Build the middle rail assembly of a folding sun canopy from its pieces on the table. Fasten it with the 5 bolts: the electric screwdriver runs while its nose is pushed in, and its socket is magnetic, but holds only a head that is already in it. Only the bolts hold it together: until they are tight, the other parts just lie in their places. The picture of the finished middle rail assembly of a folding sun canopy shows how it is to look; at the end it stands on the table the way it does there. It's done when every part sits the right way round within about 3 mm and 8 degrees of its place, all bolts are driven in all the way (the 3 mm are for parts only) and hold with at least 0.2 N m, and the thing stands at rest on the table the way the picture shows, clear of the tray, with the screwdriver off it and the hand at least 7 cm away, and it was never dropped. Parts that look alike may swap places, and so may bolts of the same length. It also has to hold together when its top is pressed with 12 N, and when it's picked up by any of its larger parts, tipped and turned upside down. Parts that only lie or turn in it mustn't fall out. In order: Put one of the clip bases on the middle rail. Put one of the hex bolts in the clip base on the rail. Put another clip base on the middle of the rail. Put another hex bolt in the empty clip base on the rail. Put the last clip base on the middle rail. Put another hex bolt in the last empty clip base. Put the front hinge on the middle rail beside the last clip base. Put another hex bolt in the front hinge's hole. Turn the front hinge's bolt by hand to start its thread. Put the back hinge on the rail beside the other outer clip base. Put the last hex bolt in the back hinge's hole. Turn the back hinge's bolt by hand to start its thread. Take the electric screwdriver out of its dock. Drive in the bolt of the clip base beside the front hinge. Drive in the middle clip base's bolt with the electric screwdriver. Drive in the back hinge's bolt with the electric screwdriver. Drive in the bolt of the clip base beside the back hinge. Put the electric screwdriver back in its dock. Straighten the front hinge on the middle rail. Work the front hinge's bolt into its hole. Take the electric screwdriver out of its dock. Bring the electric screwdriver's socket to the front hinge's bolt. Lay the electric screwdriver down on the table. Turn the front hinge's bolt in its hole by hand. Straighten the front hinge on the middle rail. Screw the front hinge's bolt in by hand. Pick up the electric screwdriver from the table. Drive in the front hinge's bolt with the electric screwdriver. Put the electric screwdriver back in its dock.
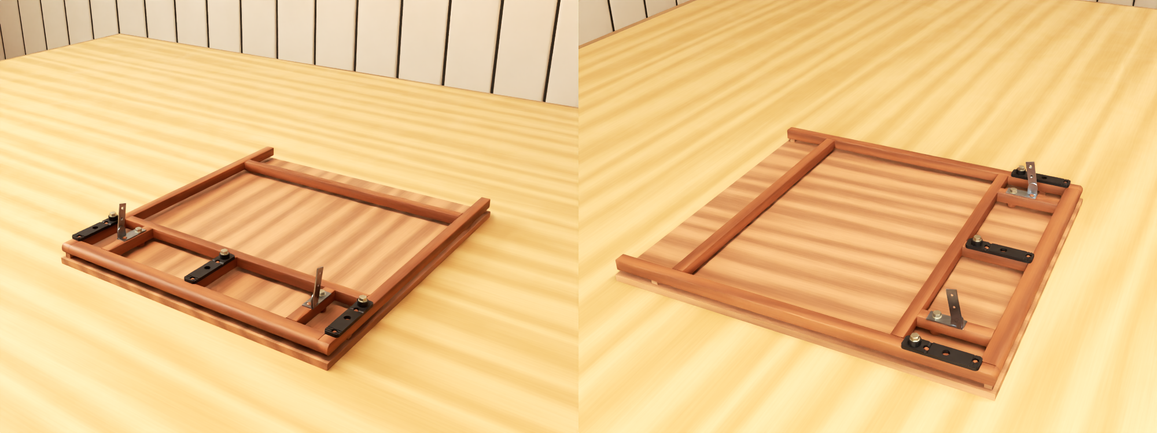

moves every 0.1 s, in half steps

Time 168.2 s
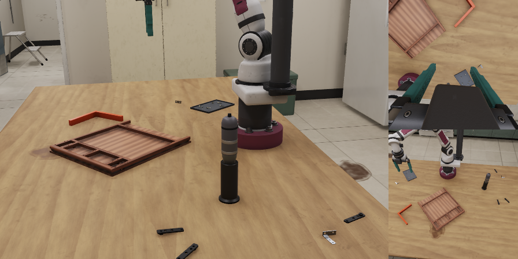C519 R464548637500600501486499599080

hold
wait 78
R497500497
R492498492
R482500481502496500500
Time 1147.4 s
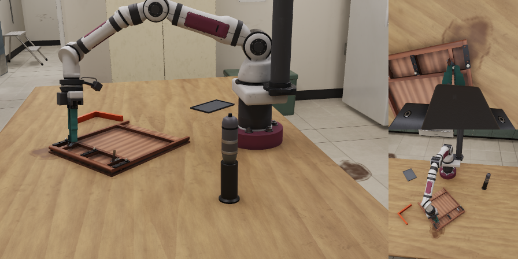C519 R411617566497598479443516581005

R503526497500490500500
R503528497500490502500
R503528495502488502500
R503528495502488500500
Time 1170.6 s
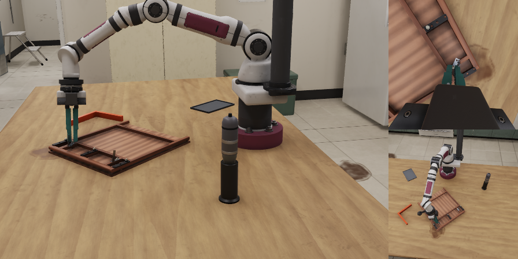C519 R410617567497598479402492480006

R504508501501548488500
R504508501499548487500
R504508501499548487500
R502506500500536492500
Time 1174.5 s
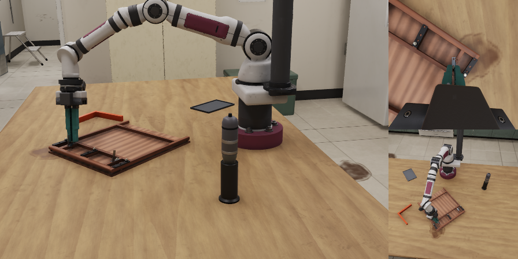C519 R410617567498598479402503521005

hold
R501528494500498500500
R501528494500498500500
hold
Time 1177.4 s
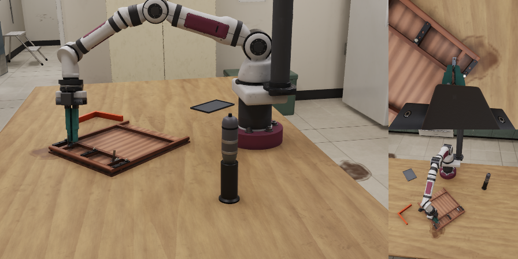C519 R410617567498598479401501513005

R503528495500498500500
R503528495500496500500
hold
hold
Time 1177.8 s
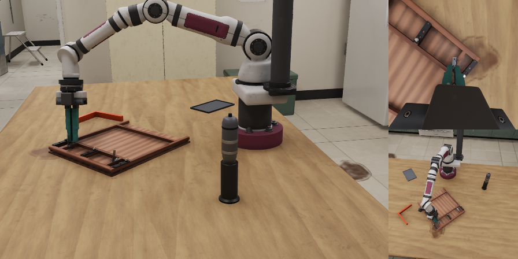C519 R410617567497598479401500511005

R501528494500498500500
R501528494502496500500
hold
hold
R501528494500498500500
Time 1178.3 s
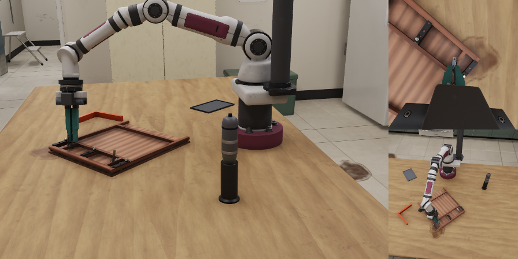C519 R410617567497598479401500510005

hold
hold
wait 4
R503528495500498500500
R503528495500496500500
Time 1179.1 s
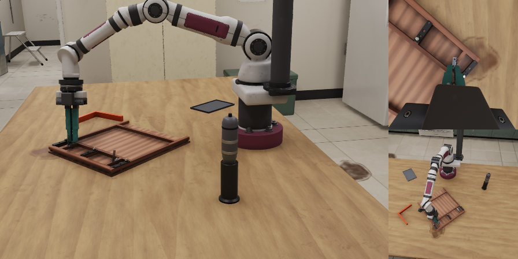C519 R410617567497598479400499509005

hold
hold
R503528495500498500500
R503528495500496500500
hold
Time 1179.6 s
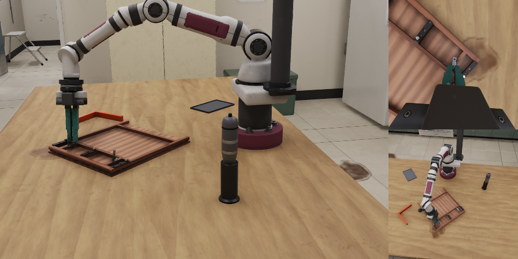C519 R410617567497598479400498507005

hold
R503528495500498498500
R503528495502496498500
hold
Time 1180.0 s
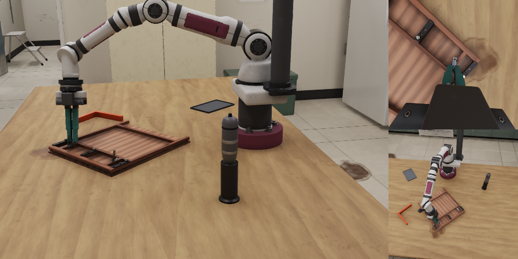C519 R410617567498598479400499505005

R503528495500496500500
hold
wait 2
R503528495500498500500
hold
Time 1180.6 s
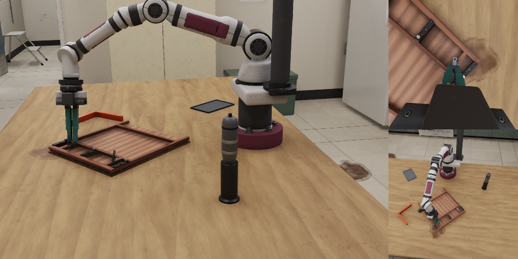C519 R410617567497598479400498504005

hold
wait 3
R503528495500498498500
hold
R503528495502496500500
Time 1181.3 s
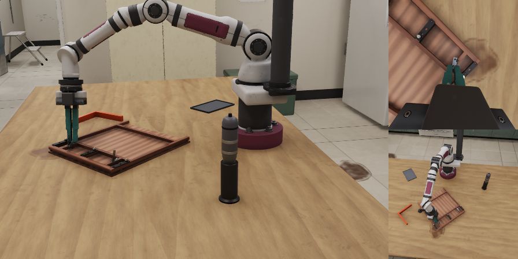C519 R410617567497598479400498503005

hold
hold
R501528494500498498500
hold
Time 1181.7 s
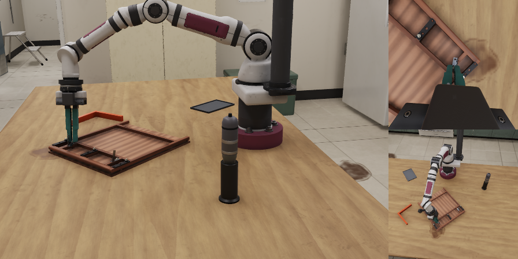C519 R410617567498598479400498501005

R503528497500496500500
hold
hold
hold
R503526497502496500500
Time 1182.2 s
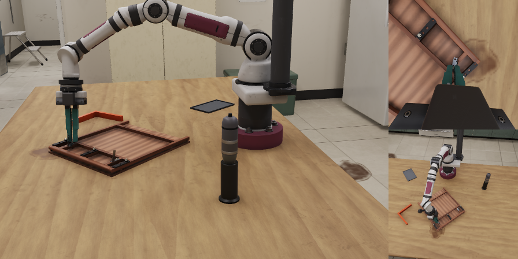C519 R410617567497598479400497500005

hold
hold
R503528497500496498500
hold
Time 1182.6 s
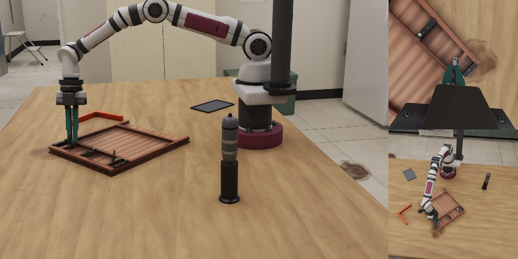C519 R410617567497598479400497498005

hold
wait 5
R503528497502498500500
hold
hold
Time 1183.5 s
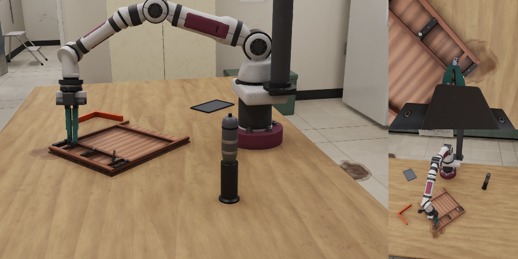C519 R410617567497598479400497497005

R503528497500496500500
hold
R503528495
R503528495502496498500
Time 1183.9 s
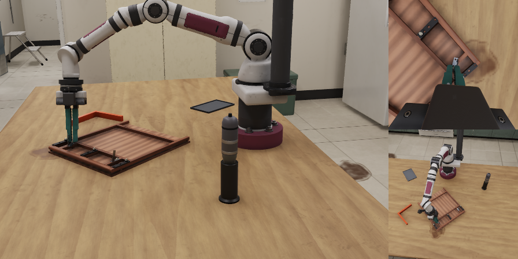C519 R410617567497598478400496496005

hold
R503528495500496500500
hold
hold
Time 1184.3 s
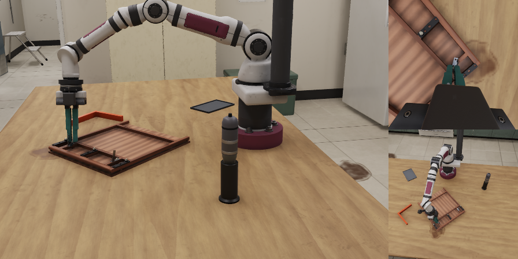C519 R410617567497598479400496494005

R503528495502496500500
hold
hold
R503528495500496498500
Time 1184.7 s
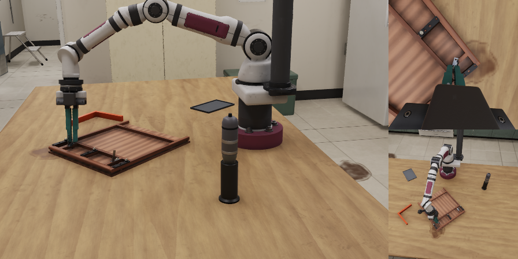C519 R410617567497598479400495493005

hold
hold
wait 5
R503528495500498500500
R503528495500496500500
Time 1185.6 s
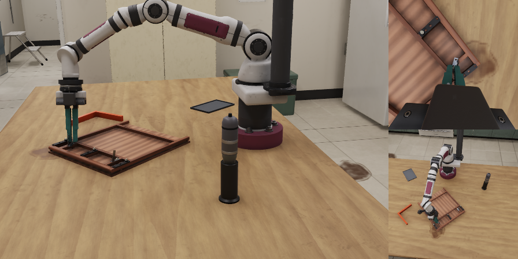C519 R410617567497598479400495491005

R503528497
hold
R503528497502496500500
hold
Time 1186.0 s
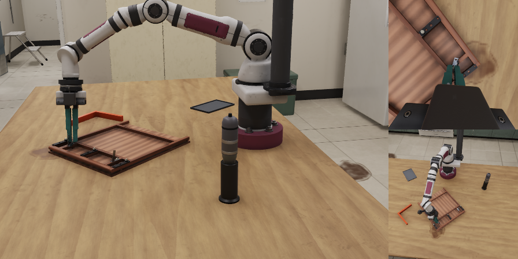C519 R410617567497598479401495490005

R503528497502496500500
hold
R503528495500496500500
hold
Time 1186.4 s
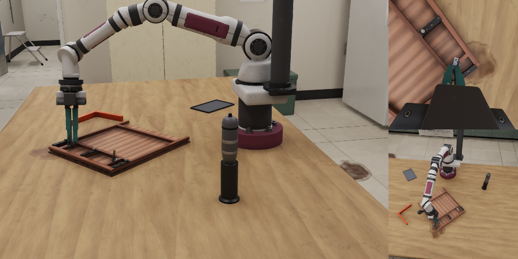C519 R410617567497598479401494488005

hold
R503528495502496498500
hold
R503528497500496500500
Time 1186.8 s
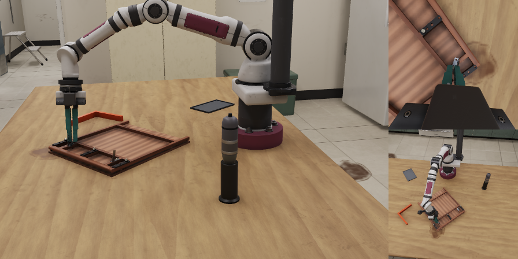C519 R410617567497598479401495487005

R503528495500496500500
hold
hold
hold
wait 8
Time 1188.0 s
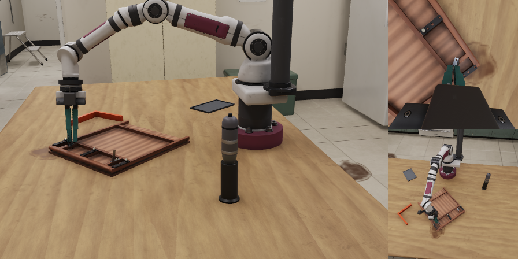C519 R410617567497598479401494486005

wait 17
R501528496
hold
hold
R499528496
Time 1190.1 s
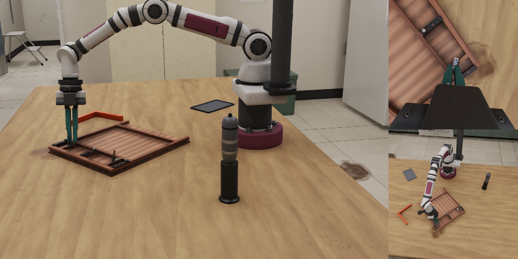C519 R410617567498598479401495486005

hold
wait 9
R499528496502498502500
hold
R499528496502496502500
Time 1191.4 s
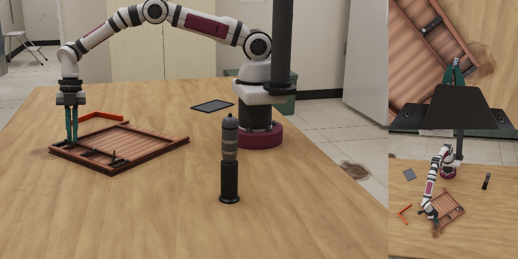C519 R410617567498598479401495486005

hold
R499528496502494500500
hold
R499528496500496502500
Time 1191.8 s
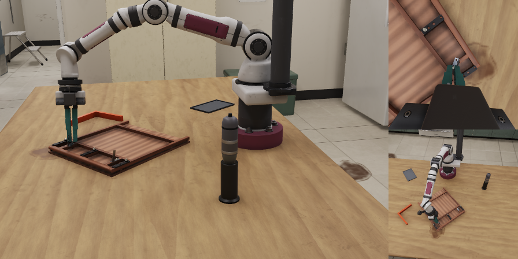C519 R410617567498598479402495484005

R499528496500496502500
R499528496502494502500
hold
R499528496502496502500
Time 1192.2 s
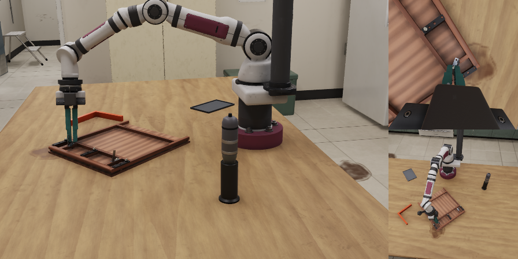C519 R410617567498598479402494482005

R499528496502496502500
R499528496502494502500
hold
hold
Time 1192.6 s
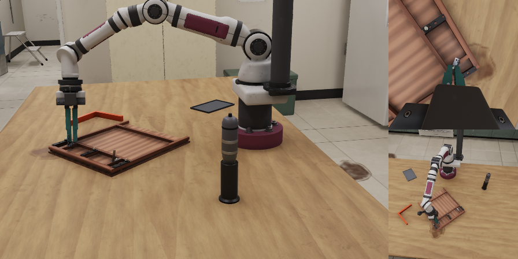C519 R410617567498598479402493480005

R499528496502494502500
hold
hold
hold
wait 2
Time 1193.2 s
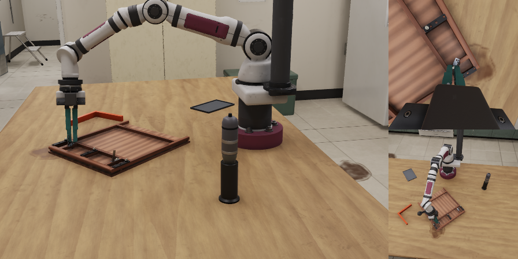C519 R410617567498598479403493478005

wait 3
R499528496500496500500
hold
R499528496502494502500
hold
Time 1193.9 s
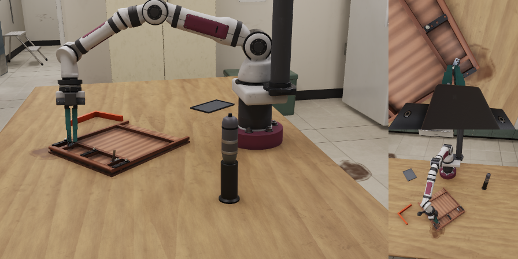C519 R410617567498598479403493476005

R499528496502496502500
R499528496502496502500
R499528496502496502500
R499528496502494502500
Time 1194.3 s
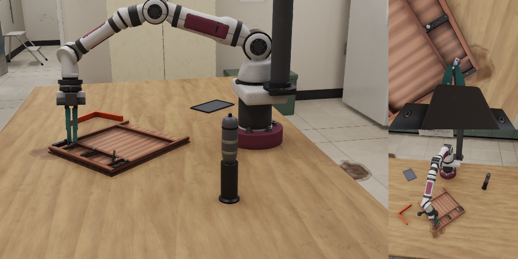C519 R410617567498598479404492474005

hold
hold
R501528496502496502500
R499528496502494502500
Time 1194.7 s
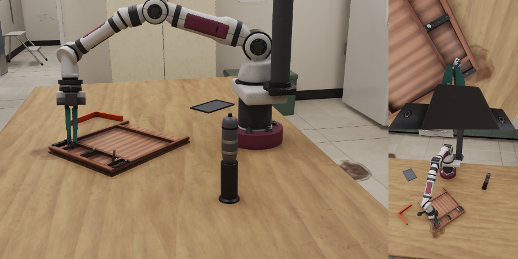C519 R410617567497598479404491472005

hold
R499528496502494500500
hold
hold
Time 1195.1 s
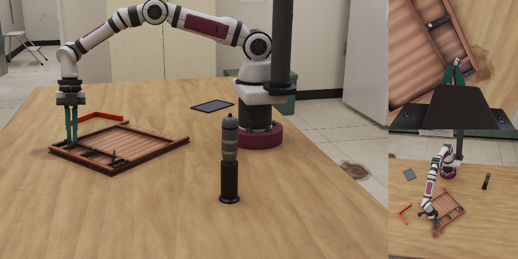C519 R410617567498598479405492470005

hold
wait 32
R498526498
R498524498
R500520498
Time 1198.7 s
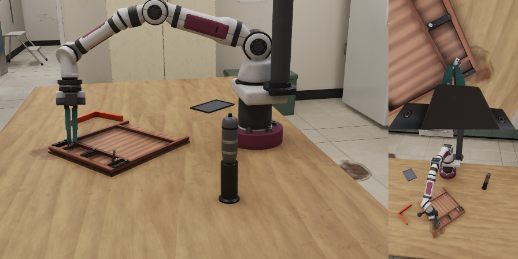C519 R410617567498598479405492469005

R500518498
R500516500
R502512500
R502510500
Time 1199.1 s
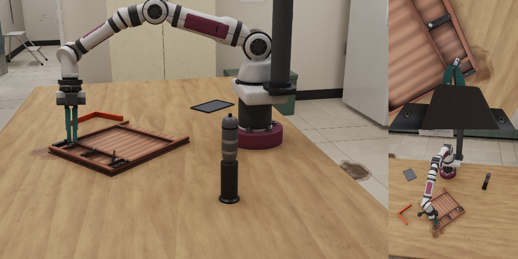C519 R410617567498598479405491469005

R502508500
R502506500
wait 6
R502506500500500500515
R502506500500500500507
hold
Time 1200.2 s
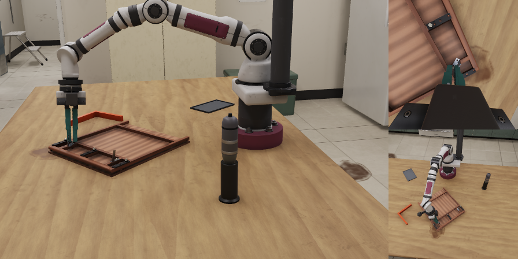C519 R410617567497598479405491469012

hold
hold
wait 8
R500498502
R500496502500502500505
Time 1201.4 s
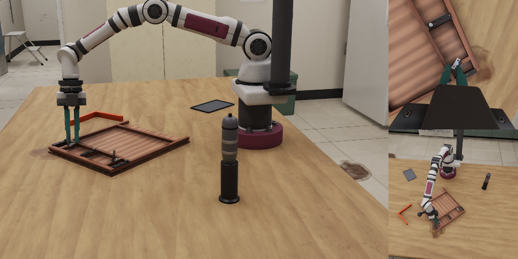C519 R410617567498598479405491469012

R500494502500514498500
R502494500499530494500
R502496500499550487500
R502496500499566485497
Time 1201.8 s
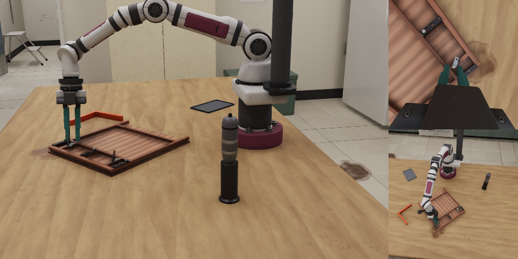C519 R410616567498598479400497496017

R502496500500572484500
R502496498498572483507
R502498500498572483500
R502498500500572484500
